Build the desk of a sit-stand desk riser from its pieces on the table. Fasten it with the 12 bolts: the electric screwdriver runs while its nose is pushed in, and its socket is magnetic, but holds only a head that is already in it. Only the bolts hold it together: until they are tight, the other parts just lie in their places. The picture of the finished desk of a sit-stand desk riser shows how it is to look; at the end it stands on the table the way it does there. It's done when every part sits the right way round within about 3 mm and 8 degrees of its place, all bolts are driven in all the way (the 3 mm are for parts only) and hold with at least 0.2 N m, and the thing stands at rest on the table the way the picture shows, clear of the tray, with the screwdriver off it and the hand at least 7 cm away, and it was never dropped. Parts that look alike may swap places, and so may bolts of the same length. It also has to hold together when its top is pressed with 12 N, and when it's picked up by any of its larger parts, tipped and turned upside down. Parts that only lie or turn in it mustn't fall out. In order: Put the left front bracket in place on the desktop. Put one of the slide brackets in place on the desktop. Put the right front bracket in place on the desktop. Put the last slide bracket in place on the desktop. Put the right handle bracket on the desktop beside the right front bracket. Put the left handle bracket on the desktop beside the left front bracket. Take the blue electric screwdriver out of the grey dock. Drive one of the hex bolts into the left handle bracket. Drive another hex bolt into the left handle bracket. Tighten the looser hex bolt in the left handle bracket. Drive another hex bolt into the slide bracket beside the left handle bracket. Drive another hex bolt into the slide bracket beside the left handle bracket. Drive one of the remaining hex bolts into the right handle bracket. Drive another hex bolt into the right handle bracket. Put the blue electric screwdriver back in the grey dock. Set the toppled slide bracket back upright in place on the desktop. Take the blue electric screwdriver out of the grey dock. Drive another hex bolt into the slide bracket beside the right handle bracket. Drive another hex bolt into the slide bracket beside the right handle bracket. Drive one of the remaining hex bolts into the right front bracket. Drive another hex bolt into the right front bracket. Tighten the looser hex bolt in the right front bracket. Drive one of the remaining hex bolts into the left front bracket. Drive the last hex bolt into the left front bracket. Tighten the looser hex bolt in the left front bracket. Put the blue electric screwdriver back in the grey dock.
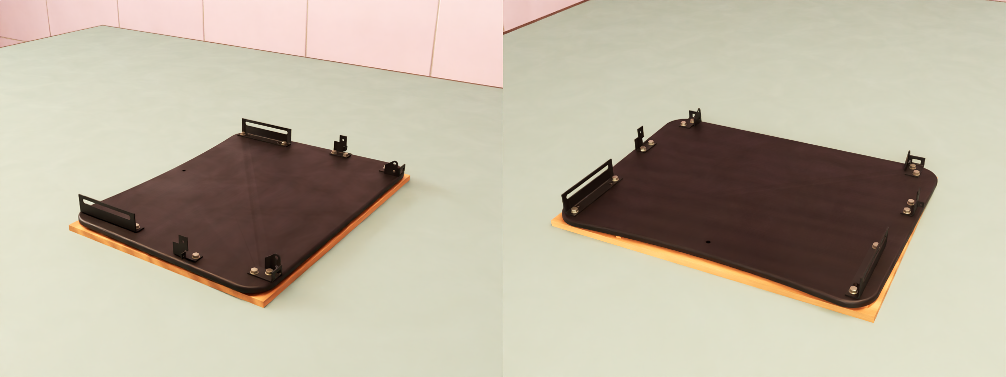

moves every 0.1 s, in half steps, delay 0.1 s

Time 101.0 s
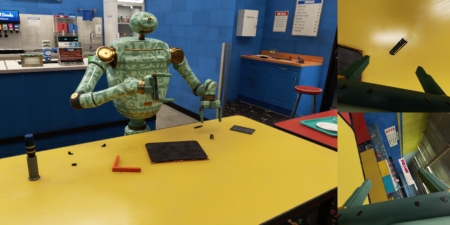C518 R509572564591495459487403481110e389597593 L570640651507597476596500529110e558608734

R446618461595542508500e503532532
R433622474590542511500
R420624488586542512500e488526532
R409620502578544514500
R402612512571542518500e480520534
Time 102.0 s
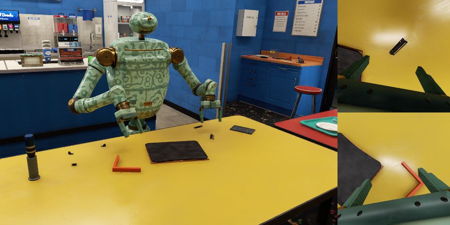C518 R464629560541583462447488416110e380609611 L570640651507597476596500529110e558608734

R419540530531524516500e477500521
R431532527525520516500e479498516
R442524524521516515500e485498512
R453516519516512512500
R466510513511510510500e489498507
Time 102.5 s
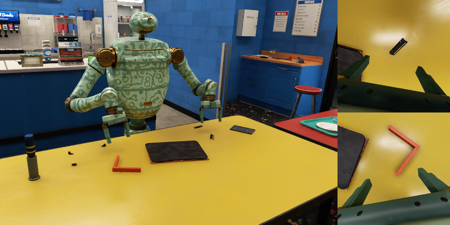C518 R445639567523595478433500426110e374609617 L570640651507597476596500529110e558608734

R477506508508506506500
hold
hold
R500500500
hold
hold
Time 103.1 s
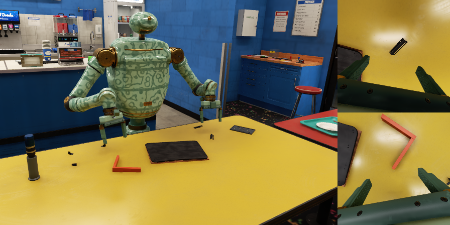C518 R441640568519596482430500428110e372608618 L570640651507597476596500529110e557608734

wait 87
R499500502500498500500
R493504512501488502500
R484508525501474504500
R472516543502452506500e464490526
R460520558503434505460
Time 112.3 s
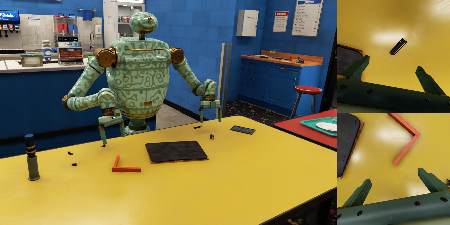C518 R438642572520597485442499419110e369607619 L570640651507597476596500529110e558608734

R456524566503428503460e447480543
R454526566502424501460
R454526568502422501460e457478549
R454526568502422499460
R458526567501426496474e466482552
